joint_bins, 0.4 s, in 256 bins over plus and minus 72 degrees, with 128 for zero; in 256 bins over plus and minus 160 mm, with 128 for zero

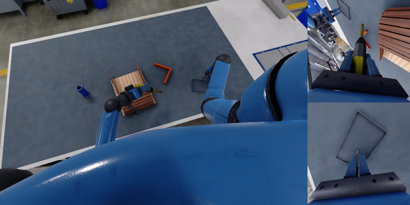R joints 39 20 67 0 -87 33, 445 -511 34, -1 0 -100, 95 31 -1, 11. L joints -25 -11 111 37 -49 6, 450 -67 193, 50 -72 -48, 35 67 -66, 38. Torso joints 740. Base. Camera 85 -16 880, 35 -10 -93, -28 -96 0

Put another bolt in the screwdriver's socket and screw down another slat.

129 127 130 128 127 154 29 128 128 128 128 128 128 76 128 128 128 128
